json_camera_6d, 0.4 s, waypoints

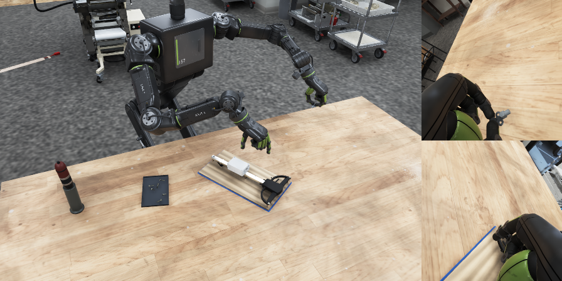R 170 30 1265, 1 80 60, 95 18 -26, 57, tips 15 -2 125, 15 96 126, 6 43 74, -10 41 66, -22 39 59. L 476 -158 1529, 0 78 62, -85 -32 41, 0, tips 18 -37 106, 19 -55 108, 7 -44 65, -10 -42 58, -21 -41 52. Base. Camera 907, 1 -79 -62
{"right": {"position": [0.170, 0.030, 1.265], "rotation": [0.314, -0.576, 0.755, 0.949, 0.182, -0.257], "gripper": 0.057, "thumb": [0.015, -0.002, 0.125], "index": [0.015, 0.096, 0.126], "middle": [0.006, 0.043, 0.074], "ring": [-0.010, 0.041, 0.066], "little": [-0.022, 0.039, 0.059]}, "left": {"position": [0.476, -0.158, 1.529], "rotation": [-0.520, 0.530, -0.670, -0.854, -0.324, 0.407], "gripper": 0.000, "thumb": [0.018, -0.037, 0.106], "index": [0.019, -0.055, 0.108], "middle": [0.007, -0.044, 0.065], "ring": [-0.010, -0.042, 0.058], "little": [-0.021, -0.041, 0.052]}, "base": [0.000, 0.000, 0.000]}

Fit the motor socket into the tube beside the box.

{"right": {"position": [0.170, 0.030, 1.265], "rotation": [0.314, -0.575, 0.755, 0.949, 0.182, -0.256], "gripper": 0.057, "thumb": [0.015, -0.002, 0.125], "index": [0.015, 0.096, 0.126], "middle": [0.006, 0.044, 0.074], "ring": [-0.010, 0.041, 0.066], "little": [-0.022, 0.039, 0.059]}, "left": {"position": [0.476, -0.175, 1.516], "rotation": [-0.521, 0.530, -0.669, -0.854, -0.326, 0.406], "gripper": 0.000, "thumb": [0.019, -0.041, 0.105], "index": [0.019, -0.051, 0.106], "middle": [0.007, -0.044, 0.065], "ring": [-0.010, -0.041, 0.058], "little": [-0.021, -0.041, 0.053]}, "base": [0.000, 0.000, 0.000]}
